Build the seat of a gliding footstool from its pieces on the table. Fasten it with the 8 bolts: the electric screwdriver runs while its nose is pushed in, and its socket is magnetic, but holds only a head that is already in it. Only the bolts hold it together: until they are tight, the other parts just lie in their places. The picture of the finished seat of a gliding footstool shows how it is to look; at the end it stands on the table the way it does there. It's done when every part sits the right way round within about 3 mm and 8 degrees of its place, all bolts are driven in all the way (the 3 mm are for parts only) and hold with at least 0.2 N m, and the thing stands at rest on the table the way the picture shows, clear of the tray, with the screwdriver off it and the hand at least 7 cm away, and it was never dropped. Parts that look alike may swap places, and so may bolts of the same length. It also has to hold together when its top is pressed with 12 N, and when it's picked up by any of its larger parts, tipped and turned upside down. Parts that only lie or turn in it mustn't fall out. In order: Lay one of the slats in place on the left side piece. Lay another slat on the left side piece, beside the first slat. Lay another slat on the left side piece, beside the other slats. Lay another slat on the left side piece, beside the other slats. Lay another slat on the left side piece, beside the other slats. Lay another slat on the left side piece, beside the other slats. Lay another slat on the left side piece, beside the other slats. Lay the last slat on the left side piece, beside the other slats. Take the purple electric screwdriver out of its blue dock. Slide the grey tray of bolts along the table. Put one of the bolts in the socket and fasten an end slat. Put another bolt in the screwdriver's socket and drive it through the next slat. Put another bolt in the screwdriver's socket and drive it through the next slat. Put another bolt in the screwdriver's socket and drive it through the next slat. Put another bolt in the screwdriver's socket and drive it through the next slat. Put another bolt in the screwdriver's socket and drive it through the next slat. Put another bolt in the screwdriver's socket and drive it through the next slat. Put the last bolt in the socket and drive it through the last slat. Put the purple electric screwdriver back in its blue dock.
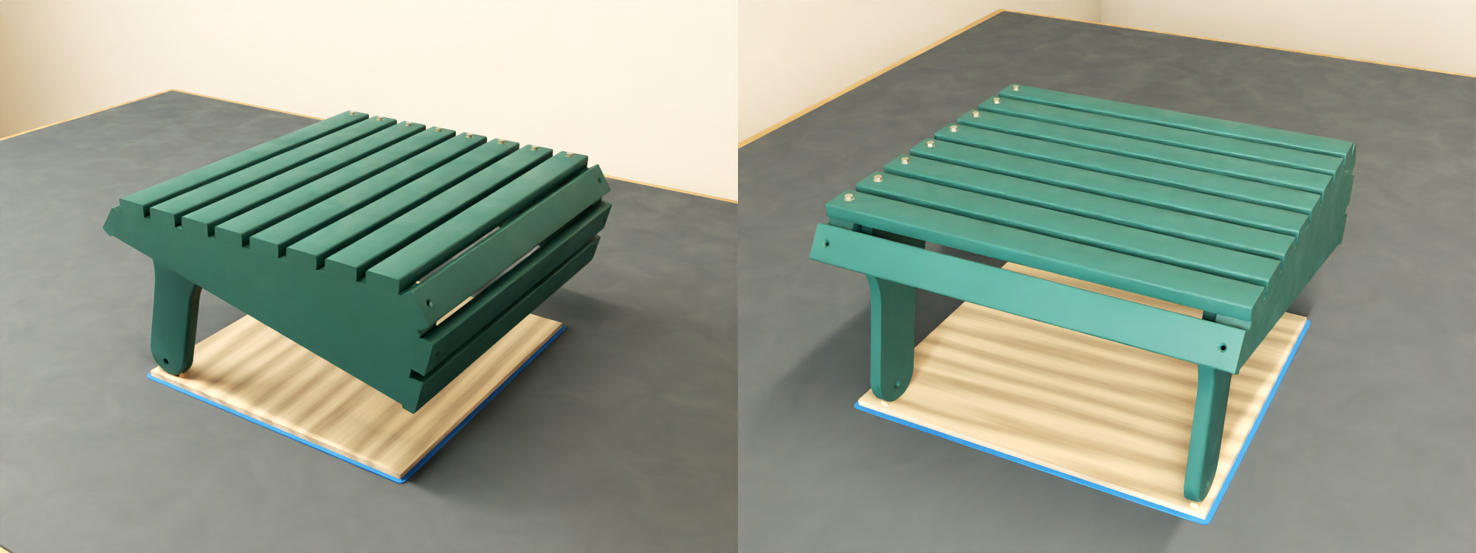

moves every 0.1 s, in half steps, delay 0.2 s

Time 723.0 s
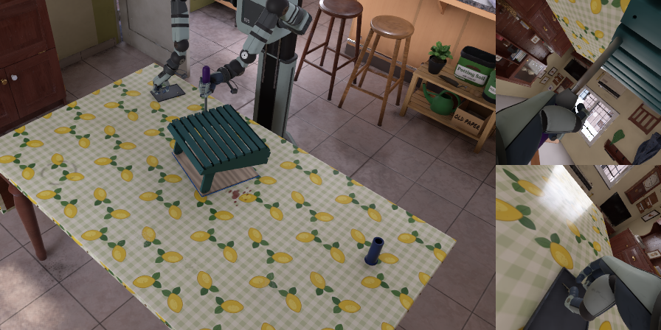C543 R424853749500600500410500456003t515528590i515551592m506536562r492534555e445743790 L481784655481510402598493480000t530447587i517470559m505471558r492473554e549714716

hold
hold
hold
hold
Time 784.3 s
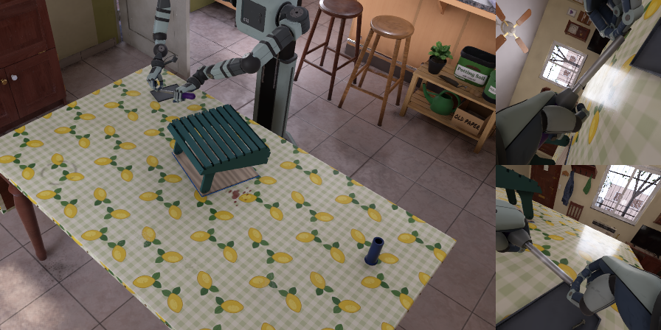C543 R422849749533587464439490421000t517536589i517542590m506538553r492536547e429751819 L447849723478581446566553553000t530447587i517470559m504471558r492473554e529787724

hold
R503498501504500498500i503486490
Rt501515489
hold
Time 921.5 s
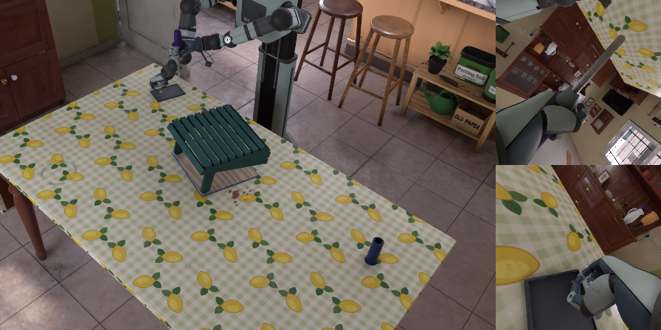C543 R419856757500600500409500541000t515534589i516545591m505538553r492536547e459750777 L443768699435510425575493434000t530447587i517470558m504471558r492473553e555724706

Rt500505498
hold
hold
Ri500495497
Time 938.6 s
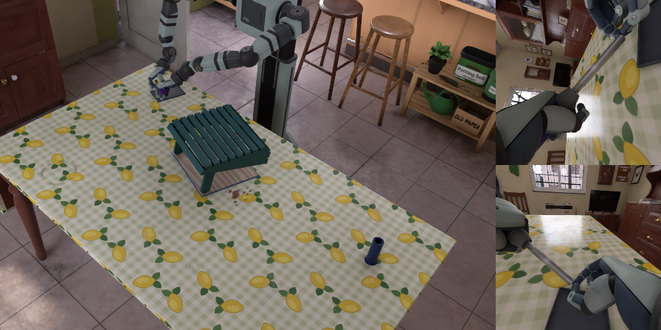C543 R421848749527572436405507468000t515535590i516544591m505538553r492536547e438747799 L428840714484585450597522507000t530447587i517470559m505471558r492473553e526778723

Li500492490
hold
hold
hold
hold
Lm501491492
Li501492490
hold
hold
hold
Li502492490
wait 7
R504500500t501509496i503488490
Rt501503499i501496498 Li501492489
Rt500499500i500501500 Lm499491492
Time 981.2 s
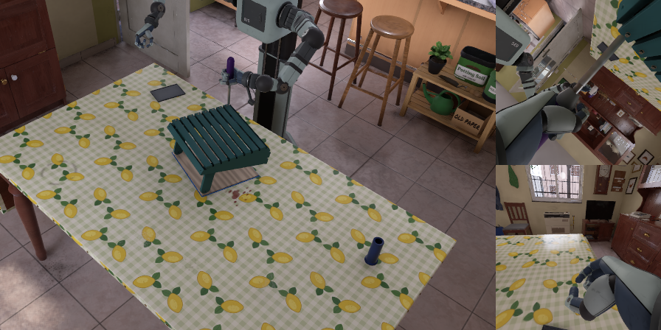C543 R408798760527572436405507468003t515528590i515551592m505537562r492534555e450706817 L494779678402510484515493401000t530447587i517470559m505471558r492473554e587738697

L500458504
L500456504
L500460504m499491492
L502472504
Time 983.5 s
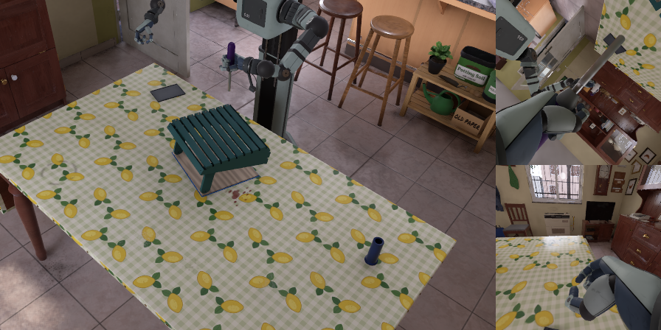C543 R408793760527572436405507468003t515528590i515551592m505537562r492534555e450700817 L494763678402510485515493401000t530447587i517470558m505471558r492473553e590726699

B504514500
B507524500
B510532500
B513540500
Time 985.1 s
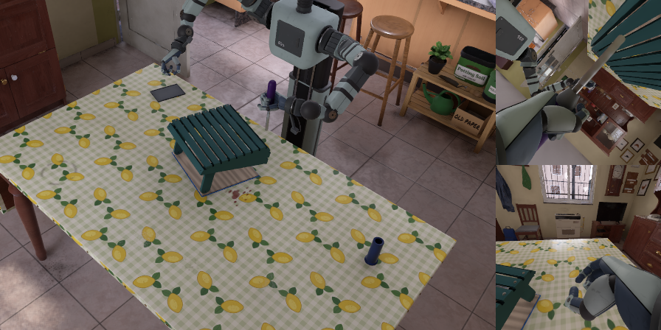C543 R447793696526572436405507469003t515528590i515551592m505537562r492534555e489700753 L533763614402510485515493401000t530447587i517470558m505471558r492473553e629726635

Li500492490r499491491 B512538500
Lm499491492 B509530499
B507521500
B504512500
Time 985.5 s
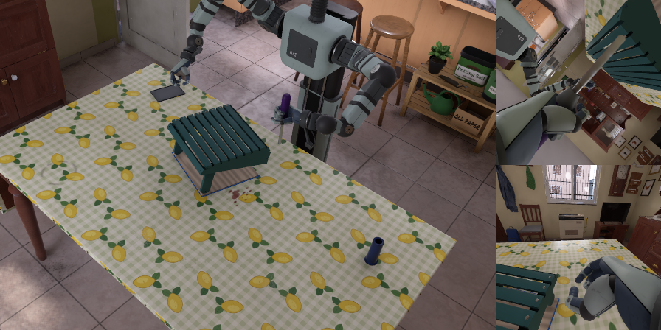C543 R458793678526572436405507469003t515528590i515551592m505537562r492534555e499700736 L544763596402509485515493401000t530447587i516470558m505471558r492473553e639726617

hold
Lr499492490
Li501492489
hold
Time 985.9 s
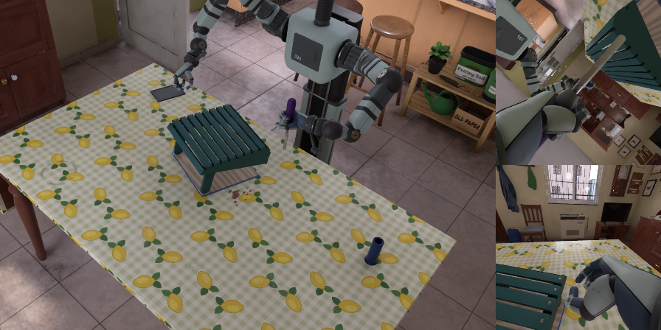C543 R461793673526572436405507469003t515528590i515551592m505537562r492534555e503700731 L547763591402509485515493401000t529447587i516470559m504471558r492473554e642726612

hold
Li502492490
hold
hold
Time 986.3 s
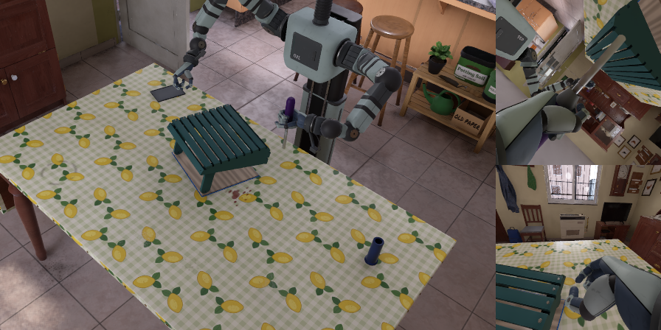C543 R461793674526572435405507469003t515528590i515551592m505537562r492534555e503700731 L546763592402510485515493401000t529447587i516470558m504471558r492473554e642726612

Lm501491492r500492490
hold
hold
hold
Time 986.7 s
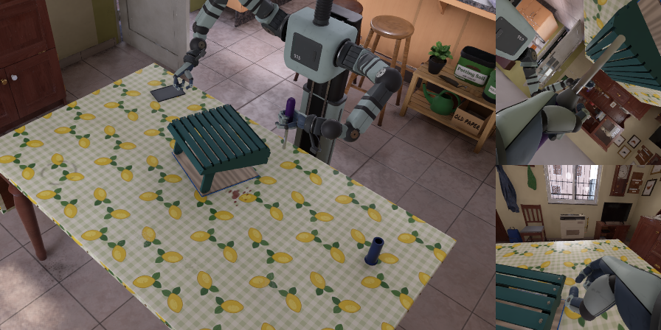C543 R461793674526572436405507469003t515528590i515551592m505537562r492534555e503700730 L546763592402510485515493401000t530447587i517470559m505471558r492473554e642726612

hold
hold
Li501492489
Lm499491492
Lr499492489
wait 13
Lm501491493
Lr500491490
hold
Li500492489
hold
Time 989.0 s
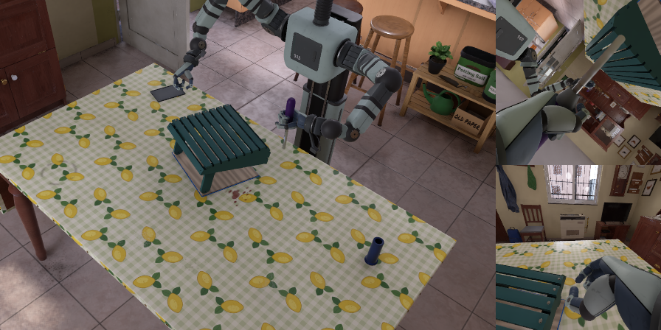C543 R461793674526572436405507469003t515528590i515551592m505537562r492534555e503700730 L546763592402510485515493401000t529447587i516470558m505471558r493473553e642726612

hold
Lm499491492
Lr499492490
hold
Li501492490
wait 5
Li502492490
hold
hold
hold
Lm501491492
hold
hold
hold
Li501492489
hold
Lm499491492
hold
hold
L503490501500498500500
L507480496501494502500
L515478485504488503500
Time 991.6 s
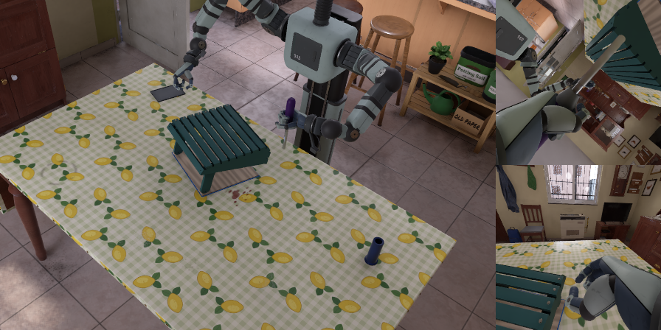C543 R461793674526572436405507469003t515528590i515551592m505537562r492534555e503700730 L546763592402510485515493401000t530447587i517470558m504471558r492473553e642726612

L525482475505480504500
L537490459506472506500
L548494447507466508500
L559498436508464507500
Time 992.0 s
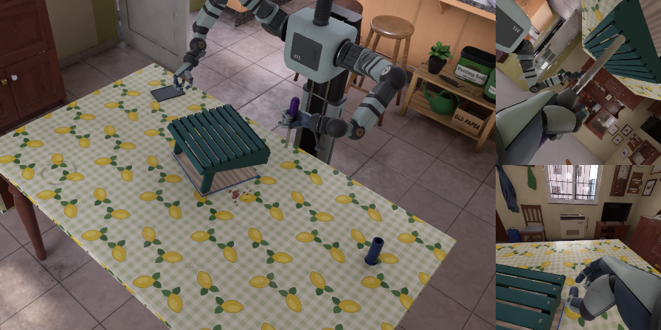C543 R461793674526572436405507469003t515528590i515551592m505537562r492534555e503700730 L550759587404507474525496403000t530447587i517470558m504471558r492473553e646725613

L565500431507464505500
L569500426506464503500
L572502427506466503500
L574504431507468501500i500492489e542520511
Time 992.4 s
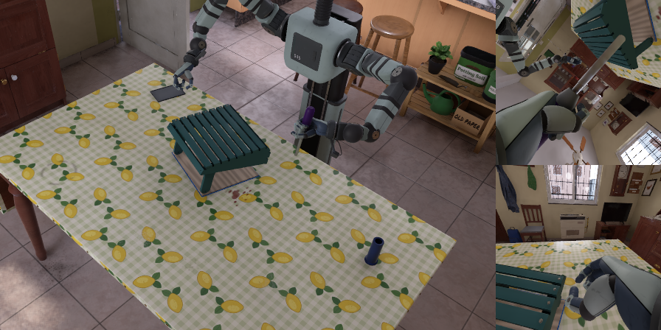C543 R461793674526572436405507469003t515528590i515551592m505537562r492534555e503700730 L562760572413504451549503413000t530447587i517470558m504471558r492473553e656726615

L575504432507468501500
L578506433506466499500
L580506434504468500500m501491493
L581506436505468497500
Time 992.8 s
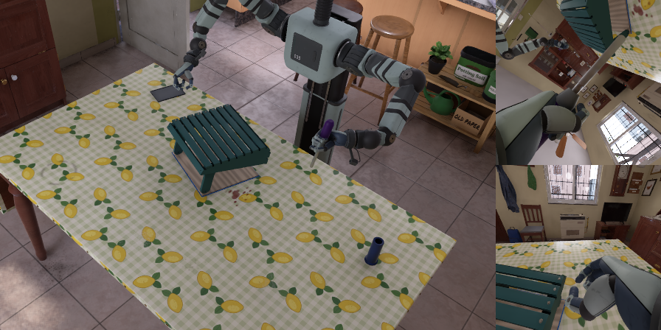C543 R461793674526572436405507469003t515528590i515551592m505537562r492534555e503700730 L576761557425506434566507425000t529447587i516470558m504471558r492473553e666730618

L583510435505466497500i501492490r499491491
L583510439505466497500
L582514442505466497500
L581510447504464495500m500491492e518508508
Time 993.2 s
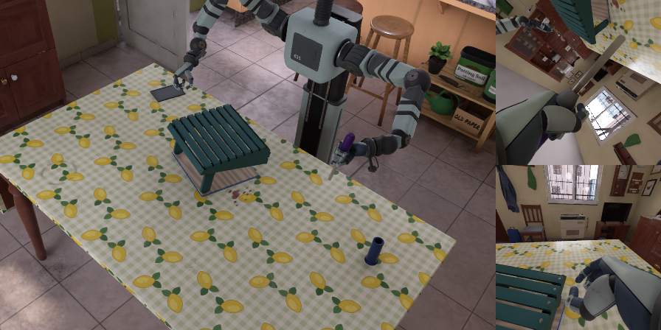C543 R461793674526572436405507469003t515528590i515551592m505537562r492534555e503700730 L596764540445509417583509446000t529447587i516470559m505471558r492473554e671732621

L583512451503462494500r499492490
L583512455503462494500e501490502
L582514458503462494500i502492489
L577516461502462495500
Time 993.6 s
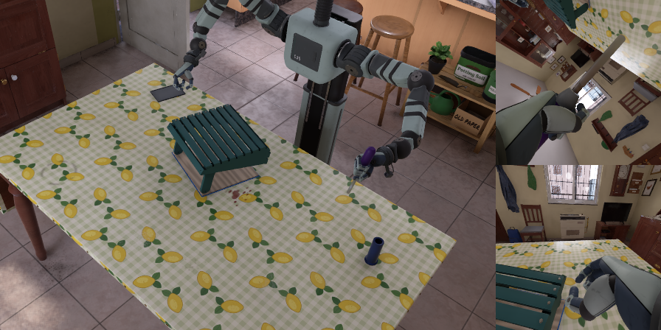C543 R461793673526572436405507469003t515528590i515551592m505537562r492534555e503701731 L615767528468513406595508469000t529447587i516470559m505471558r492473554e675733623

L574516465501462493500m499491492e491488496
L569516472501462493500e477476492
L561516478500462491500e472474490
L555522484500460491500
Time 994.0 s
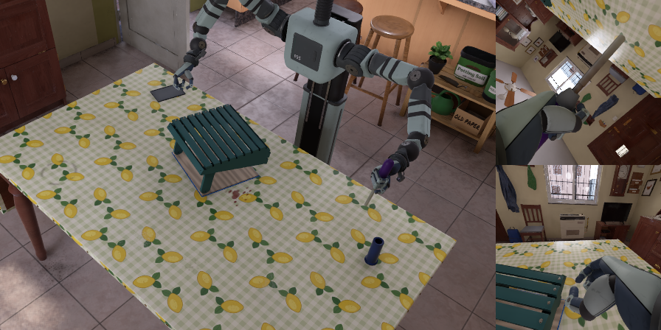C543 R461793673526572436405507469003t515528590i515551592m505537562r492534555e503700730 L632771519495515401600503495000t530447587i517470559m505471558r492473554e674731623

L548524488500460491500i501492489
L538526491498462492500r500492489
L531528495498464492500m500491492
L526534497498466492500
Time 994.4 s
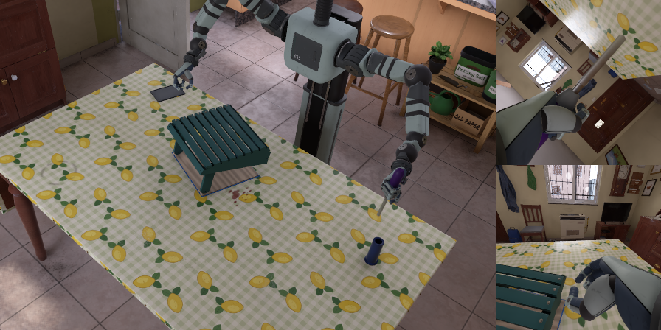C543 R461793674526572436405507469003t515528590i515551592m505537562r492534555e503700730 L644777515523514404597498523000t530447587i517470559m504471558r492473554e671727622

L522540499498470492500
L515548503497478495500
L507550505499488498500
L503544505e491536487
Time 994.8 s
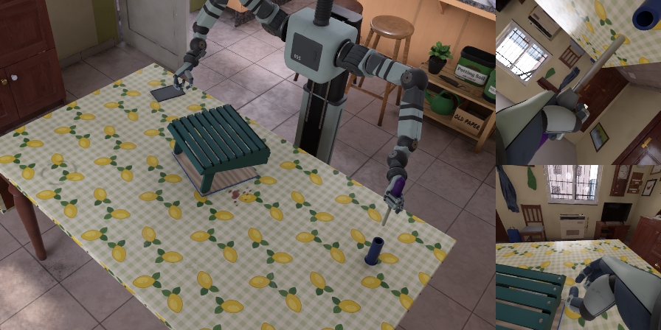C543 R461793674526572436405507469003t515528590i515551592m505537562r492534555e503700730 L650785514545510411589493545000t530447587i517470558m504471558r492473553e668730619

L500534504
L500520504
L497504504r499492490
Lm501491492
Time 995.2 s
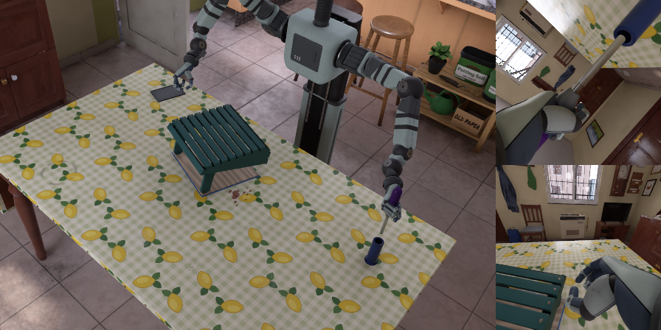C543 R461793673526572436405507469003t515528590i515551592m505537562r492534555e503701731 L651794514548509413588493548000t530447587i517470558m504471558r492473553e666737616

hold
hold
L502496504501500502500m500491492
hold
L500496504
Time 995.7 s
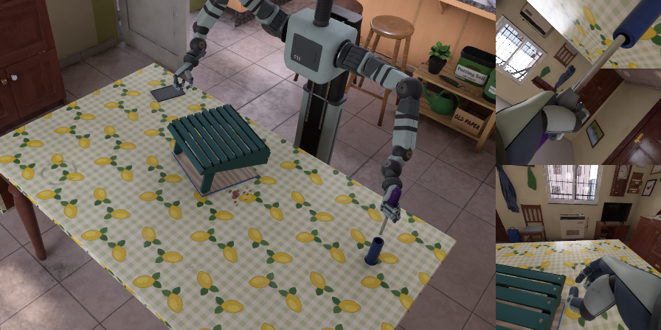C543 R461793674526572436405507469003t515528590i515551592m505537562r492534555e503701731 L650795514548509413588493548000t530447587i517470558m505471558r492473553e665737616

hold
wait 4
Lm499491492
L496496493
L491498475
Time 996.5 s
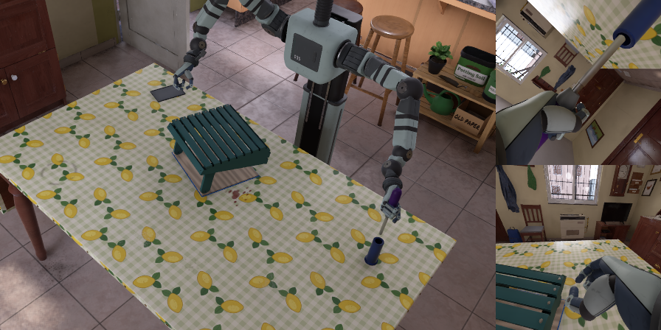C543 R461793674526572436405507469003t515528590i515551592m505537562r492534555e503701731 L650795514548510413588493548000t530447587i517470558m505471558r492473553e665737616

L489502472i500492489
L492504486
L497504499
L500504504
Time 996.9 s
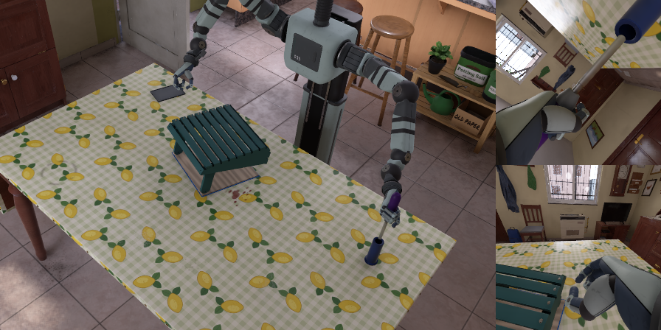C543 R461793673526572436405507469003t515528590i515551592m505537562r492534555e503701731 L649796509548510413588493548000t529447587i516470558m504471558r492473553e661740614

L500508504
L500516504i501492490
L500530504m501491492
L500544504
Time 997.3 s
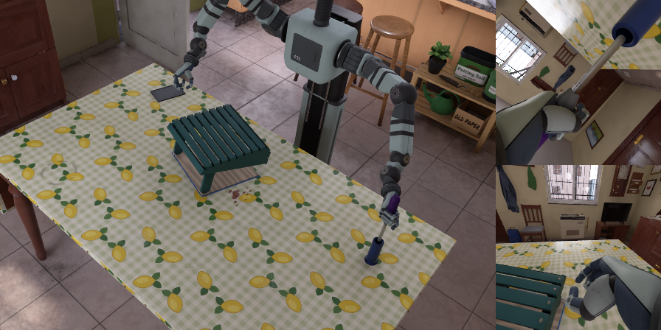C543 R461793674526572436405507469003t515528590i515551592m505537562r492534555e503701731 L649798509548510413588494548000t529447587i516470558m504471558r492473553e660741613

L499554503
L499556503
L497554504
L498546505i502492490
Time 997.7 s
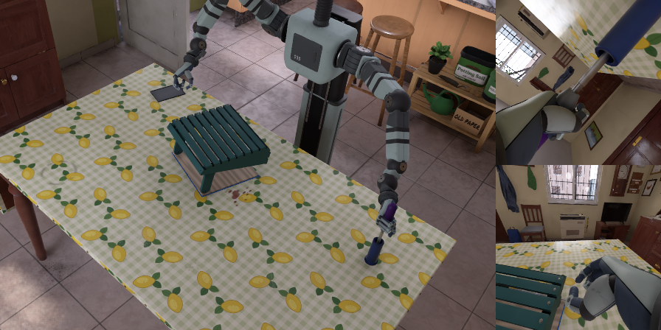C543 R461793673526572436405507469003t515528590i515551592m505537562r492534555e503701731 L649809508548510413588493548000t529447587i516470558m505471558r492473553e656748611

L498536505
L500524504
L498514505
hold
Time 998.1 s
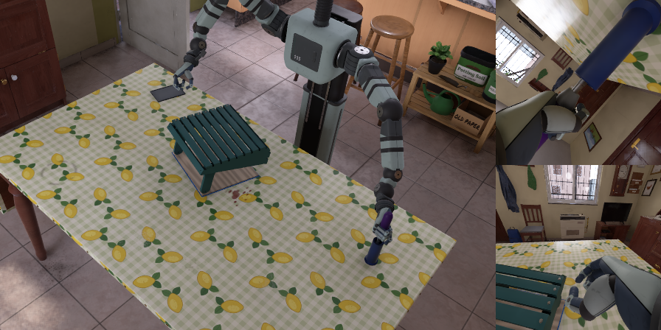C543 R461793673526572436405507469003t515528590i515551592m505537562r492534555e503701731 L649819509548510413588493548000t530447587i517470559m505471558r492473553e651757610

Lm499491492
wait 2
Li501492489
hold
Lm500491492
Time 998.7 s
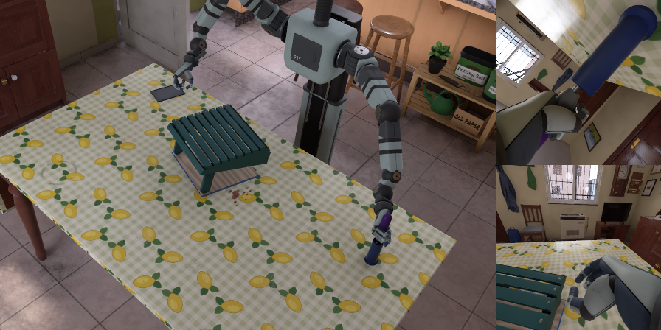C543 R461793674526572436405507469003t515528590i515551592m505537562r492534555e503701731 L648820509548510413588493548000t530447587i517470558m504471558r492473553e650759610

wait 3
L502498504r500491490
L504500503
L504504503
L504504503
L502506504
L500504504
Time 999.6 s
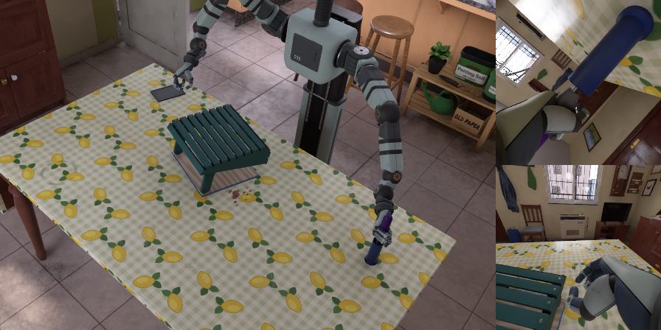C543 R461793674526572436405507469003t515528590i515551592m505537562r492534555e503701731 L649821509548510413588494548000t530447587i517470558m504471558r493473553e650760610

L498504505m501491492
L499504503
L498504501i500492490
L499502503
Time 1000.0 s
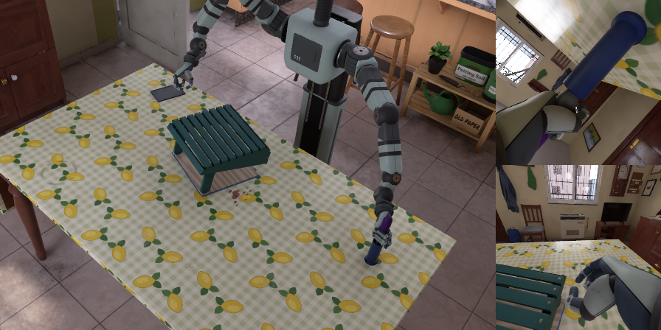C543 R461793673526572436405507469003t515528590i515551592m505537562r492534555e503701731 L649823509548510413588493548000t530447587i517470558m505471558r493473553e650762610

L500502504r499492490
L500500504
L502500504m499491492
L502500504
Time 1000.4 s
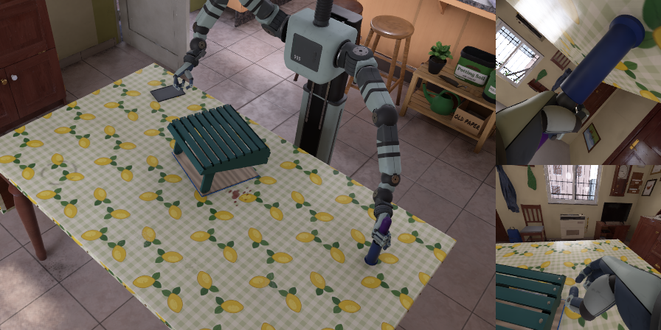C543 R461793674526572436405507469003t515528590i515551592m505537562r492534555e503701731 L649825508548510413588494548000t529447587i516470559m505471558r493473553e649764610

Li501492489
hold
L502498504
hold
